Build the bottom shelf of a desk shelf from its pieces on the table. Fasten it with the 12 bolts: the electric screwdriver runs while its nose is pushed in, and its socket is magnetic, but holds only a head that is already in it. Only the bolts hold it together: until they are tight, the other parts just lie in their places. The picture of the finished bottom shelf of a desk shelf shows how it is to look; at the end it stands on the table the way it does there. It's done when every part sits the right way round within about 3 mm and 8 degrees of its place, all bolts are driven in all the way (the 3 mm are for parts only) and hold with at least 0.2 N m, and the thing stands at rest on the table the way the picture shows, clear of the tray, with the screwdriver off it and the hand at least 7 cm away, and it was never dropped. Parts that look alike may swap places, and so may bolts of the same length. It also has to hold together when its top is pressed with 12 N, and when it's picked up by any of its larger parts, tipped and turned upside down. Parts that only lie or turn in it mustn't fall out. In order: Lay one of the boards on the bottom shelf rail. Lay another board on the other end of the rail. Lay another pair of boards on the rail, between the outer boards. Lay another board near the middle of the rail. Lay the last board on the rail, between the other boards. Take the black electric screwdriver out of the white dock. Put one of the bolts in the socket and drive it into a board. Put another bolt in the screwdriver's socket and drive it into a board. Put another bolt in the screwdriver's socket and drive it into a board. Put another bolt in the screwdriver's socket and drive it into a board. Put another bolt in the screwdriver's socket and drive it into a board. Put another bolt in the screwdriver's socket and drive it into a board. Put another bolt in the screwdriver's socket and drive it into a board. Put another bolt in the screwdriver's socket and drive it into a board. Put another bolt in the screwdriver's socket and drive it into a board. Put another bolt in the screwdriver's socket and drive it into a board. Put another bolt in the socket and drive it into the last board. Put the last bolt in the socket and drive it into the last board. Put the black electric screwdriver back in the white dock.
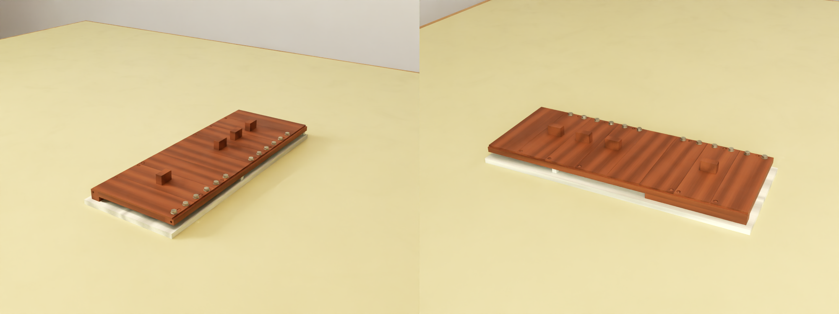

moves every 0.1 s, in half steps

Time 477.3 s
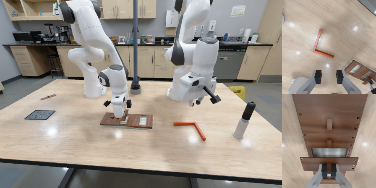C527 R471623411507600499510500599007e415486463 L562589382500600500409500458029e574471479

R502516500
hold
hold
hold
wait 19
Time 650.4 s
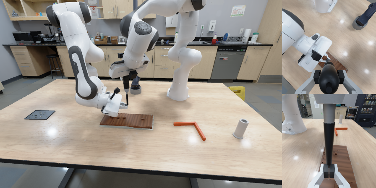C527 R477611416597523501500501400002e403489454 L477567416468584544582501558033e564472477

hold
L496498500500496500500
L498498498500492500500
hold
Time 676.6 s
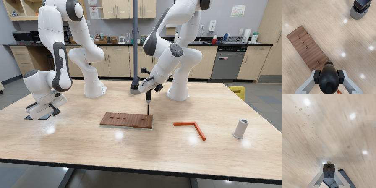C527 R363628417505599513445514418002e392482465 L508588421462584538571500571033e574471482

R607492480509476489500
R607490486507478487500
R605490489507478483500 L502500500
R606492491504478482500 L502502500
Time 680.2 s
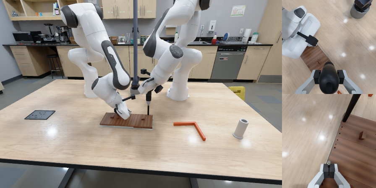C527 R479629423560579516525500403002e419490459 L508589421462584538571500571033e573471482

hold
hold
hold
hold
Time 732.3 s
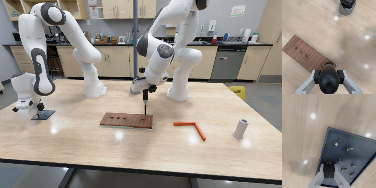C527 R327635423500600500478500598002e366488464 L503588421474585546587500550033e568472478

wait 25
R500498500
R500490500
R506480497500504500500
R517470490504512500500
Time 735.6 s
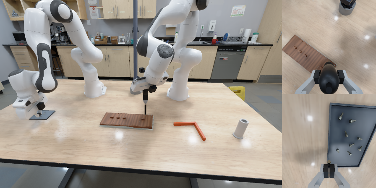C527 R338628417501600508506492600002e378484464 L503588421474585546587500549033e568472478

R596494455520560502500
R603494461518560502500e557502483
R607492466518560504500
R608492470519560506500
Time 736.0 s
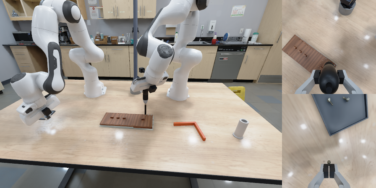C527 R359627408505598521549480585002e390484460 L503588421474585546587500550033e568472478

R606494474519560506500
R604494477517558507500 L500500500
R605494483519558506500 L500502500
R605494487519560506500 L500502500
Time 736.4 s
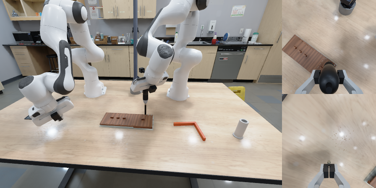C527 R382626403511595530581474552002e398485459 L503588421474585546587500550033e568472478

R608494492517560507500 L500504500
R610494498517560507500
R613492504517558507500 L500504502
R612492512518558504500 L500506502
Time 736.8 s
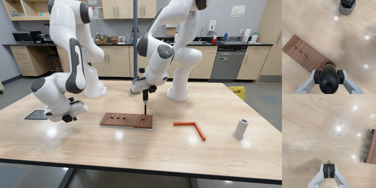C527 R405624403520591535597476508002e404486460 L503588421474585546587500550033e568472478

R608494518518558504500
R606496523518558504500
R607494525518558502500 L502504500
R605492525518558502500
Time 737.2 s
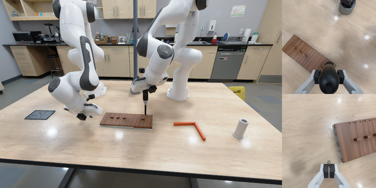C527 R428623407532588536591482463002e409485462 L503589421474585546587500549033e568472477

R603490529520556500500e526496518
R600490535522556500500 L500504502
R594492540522554500500
R582492541522546498500 L500504504
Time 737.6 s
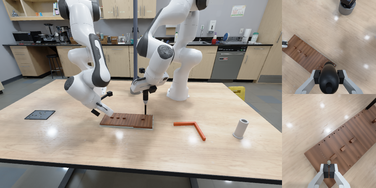C527 R449621414546583533567492427002e414484466 L504589421474584547587500550033e568472477

R568496538518538498500
R553502531512526499500 L500506502
R540508525508514499500
R532516521504506498500 L500506500
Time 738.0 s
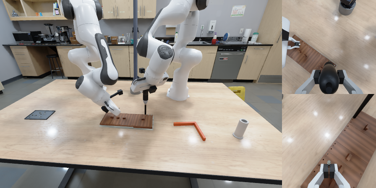C527 R462621421553579531551500414002e417483468 L503589422473584547587500550033e568472478

R528522518 L500506500
R522524516500502500500 L500506498
R515522513
R509520505500500500500 L500506500
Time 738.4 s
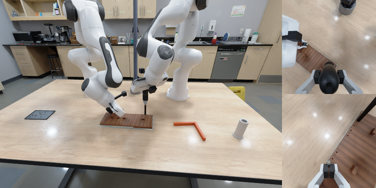C527 R467626425554578531549500413002e420486466 L503589421473584547587500550033e567472477

R502518500
R500512500
R500506500 L502506502
R500504500
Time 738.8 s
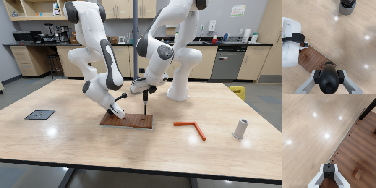C527 R467629425554578531550500413002e421487464 L503589421473584547587500550033e567472477

R500504500
R500504500
R498504500
R498504500 L500506502
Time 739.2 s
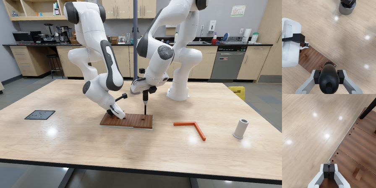C527 R467629425554578531550500413002e422488464 L503589421473584547587500550033e568472477

hold
hold
hold
hold
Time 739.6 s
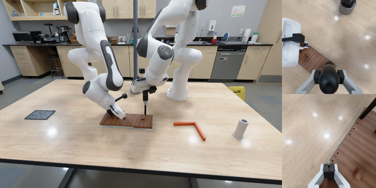C527 R467629425554578531550500413002e422488463 L503589421473585546587500550033e567472477

hold
hold
hold
hold
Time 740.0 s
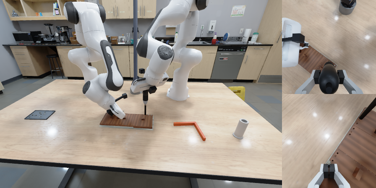C527 R467629425554578531550500413002e422488463 L503589421473585546587500550033e567472477

hold
hold
hold
hold
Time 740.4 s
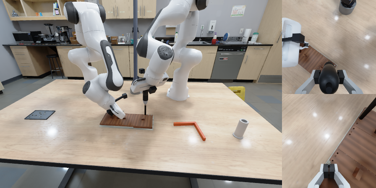C527 R467629425554578531550500413002e422488463 L503589421473585546587500550033e567472477

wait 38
L500506500
hold
L500506502
L500506502
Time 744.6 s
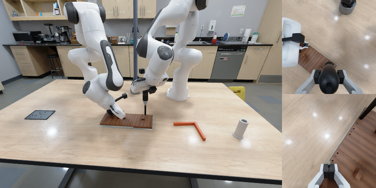C527 R467629425554578531550500413002e422488463 L503589421473584546587500550033e567472477

L500508502
hold
hold
L502506500
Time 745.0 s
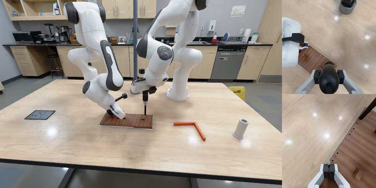C527 R467629425554578531550500413002e422488463 L503590421474585546587500550033e567472477

L502508502
hold
hold
hold
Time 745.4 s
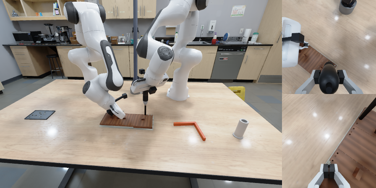C527 R467629425554578531550500413002e422488463 L503590421473584546587500550033e567472477

hold
hold
hold
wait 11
L502502502
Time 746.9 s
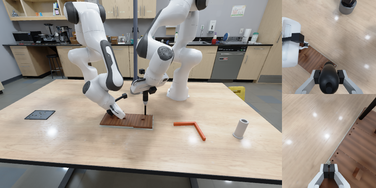C527 R467629425554578531550500413002e422488463 L503590421473585546587500550033e567472477

L502496502
L502490500
L502486500
L500476500
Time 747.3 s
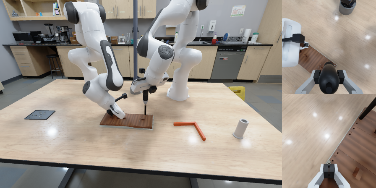C527 R467629425554578531550500413002e422488463 L504588422473585546587501550033e568472478

L500470500
L500474500
L500480498
L500488500
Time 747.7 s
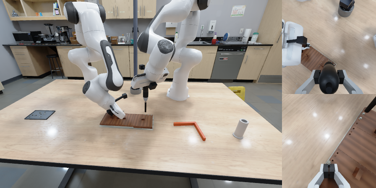C527 R467629425554578531550500413002e422488463 L504583422474585546587500550033e571471480

hold
hold
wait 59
R500500502 L500496498
R500494502 L502490498
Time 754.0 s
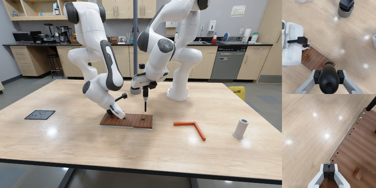C527 R467629425554578531550500413002e422488464 L504583422474585546587500549033e571471481

R502482498500504496500 L498476498
R505468493499512490500 L494460499500498500500
R509464489502520480500 L480448498500494500500
R513466485503528470500 L463442493500486500500
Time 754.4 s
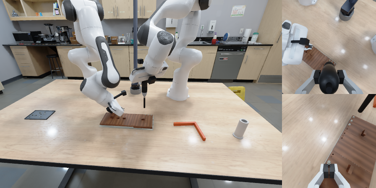C527 R468623424564572525540496408002e419485466 L501574421472585545585500553033e574471484

R514472481506534459500 L443442491500478500500
R516472476510538453500 L425448487500472502500
R516472474513536449500 L420458485500470502500
R514472475513532449500 L427466486500470500500
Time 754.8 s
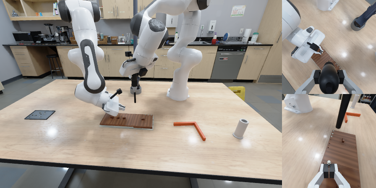C527 R472617419589545509513494401002e414486463 L486564418464585539572499569033e573471484

R514476479514526455500 L439472489498474500500
R515478485513518463500 L453480490498482502500
R517480490508510475500 L469492493500488502500
R516482495503506486500 L484504495
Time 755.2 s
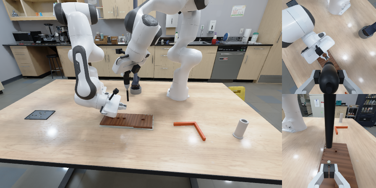C527 R475612416597524500500500400002e412489457 L477561417459585534563499578033e570471483

R512488499501502494500 L494510499
R506496499
R502500500
hold
hold
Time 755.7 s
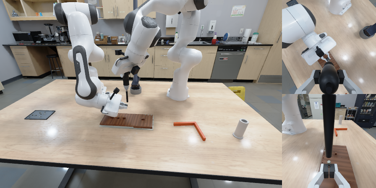C527 R477612416598522500500500400002e412489457 L476562417459585534563500578033e569471482

hold
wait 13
L500500500500498500500
L498506498
L498510498
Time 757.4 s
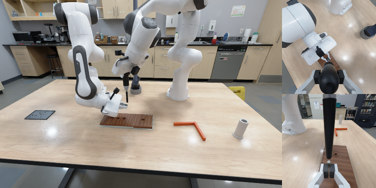C527 R477612416598522500500500400002e412489457 L476563416459585534562500578033e569471482

L498512498500498500500
L498510498
L500510500
L500508500
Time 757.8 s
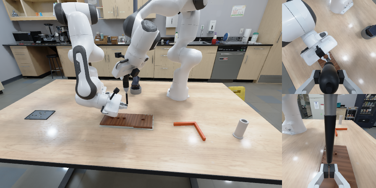C527 R477612416598522500500500400002e412489457 L476566416458585533562500579033e568471481

L500504500
L500502500
L500500498
L498500498500498500500
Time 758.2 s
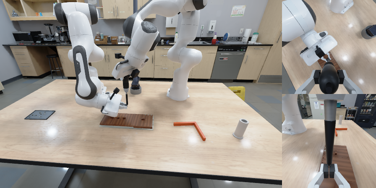C527 R477612416597522500500500400002e412489457 L476566416458585533562499579033e567472481

L498500498500494500500
L498498498498494502500
R500498500 L500498498498496502500
L502498498498500500500
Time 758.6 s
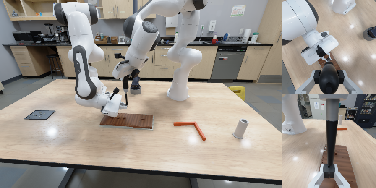C527 R476611416598522500500500400002e412489457 L475566416457584531559500581033e568471481

L504500500500506500500
L504502502500510500500
L502502504500510500500
L498500504
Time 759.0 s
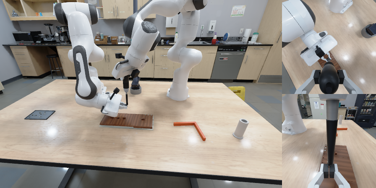C527 R477612416597522500500500400002e412489457 L476566416459585534564501577033e567472481

hold
L496500502
L498500500500496500500
L500502498500494500500
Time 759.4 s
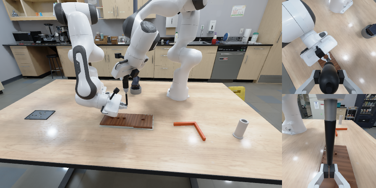C527 R476612416597522500500500400002e412489457 L475566416458585533563500578033e567472481

hold
L502502498
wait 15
L500498500
L500492500
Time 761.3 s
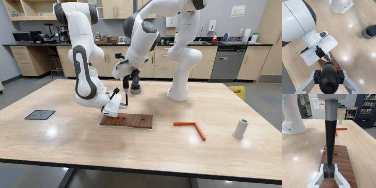C527 R477612416597522500500500400002e412489457 L476566416458584533562500579033e567472481

L500486500
L500482500
L500480500
L500482500
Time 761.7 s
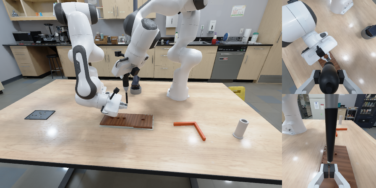C527 R477611416598522500500500400002e412489457 L476563416458585533562500579033e568471482

R500502500 L500488500
hold
hold
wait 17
L502504500
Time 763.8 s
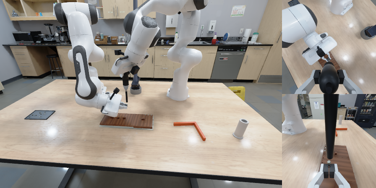C527 R477612416598522500500500400002e412489457 L476562416458585533562500579033e569471483

L502510500
L500512500
L500512500
L500510502
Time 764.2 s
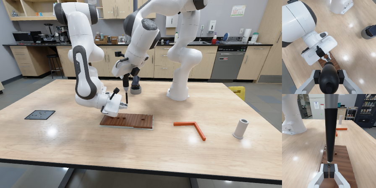C527 R477612416598522500500500400002e412489457 L476564416458585533562500579033e568471482

L500510500
L500506498
L500504498
hold
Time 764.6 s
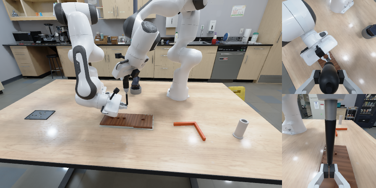C527 R477612416597522500500500400002e412489457 L476566416458585533562500579033e567471481

L500502500
R500498500 L498500500500496500500
L498500500500494500500
L500500500500496500500
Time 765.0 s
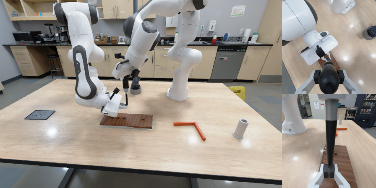C527 R476612416597522500500500400002e412489457 L475566416457585531560500580033e568471482

hold
L502502500500504500500
L504502500500508500500
L504502502500508500500
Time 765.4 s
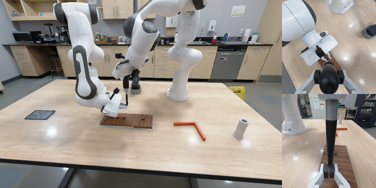C527 R477612416597522500500500400002e412489457 L476566416458584533562501578033e567471481

L502502504500508498500
L498500504
L496500502
L496500500502496500500
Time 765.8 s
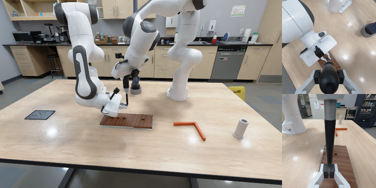C527 R477612416597522500500500400002e412489457 L476566416460585534564500577033e567472481

L498502498502494502500
hold
L500500500500498500500
hold
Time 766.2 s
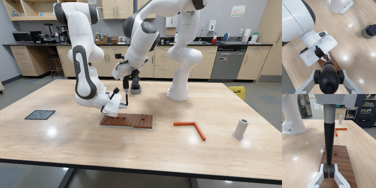C527 R477611416598522500500500400002e412489457 L476567416458585533562500578033e567472481

hold
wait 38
R500500500500500500514
R500500500500500500508
hold
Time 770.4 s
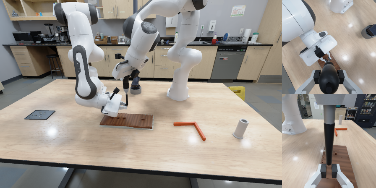C527 R477611416598522500500500400012e412489457 L476567416459585533562500578033e567472481

hold
hold
hold
hold
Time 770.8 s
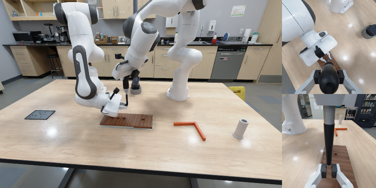C527 R477611416598522500500500400009e412489457 L476567416458585533562500578033e567472481

R494502501
R486502499
R476504498
R468504501
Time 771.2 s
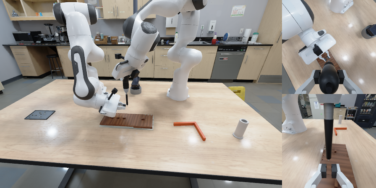C527 R473612416597522500500500400009e411489457 L476567416458585533562500578033e567472481

R468502501
R474500500
R468500497502500502500e496496504 L506500499500502500500
R455502492507500507500 L512504501500506500500
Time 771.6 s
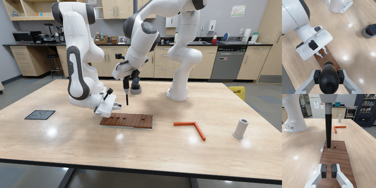C527 R466612415597524500500501400009e409488457 L476567416459585534563500578033e567472481

R438504485513500515500 L527512506500512500500
R424508479522502522500 L539518511500518500500
R409512472529502528500 L555524513500524500500
R399512467531504533500 L566528516500530500500
